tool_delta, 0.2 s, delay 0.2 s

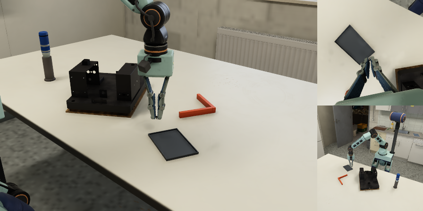R -7 438 900, 0 100 0, -99 0 11, 6. Base. Camera 514, 0 42 91, 100 0 0

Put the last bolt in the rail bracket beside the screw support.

R440536452499500469499 B500500500
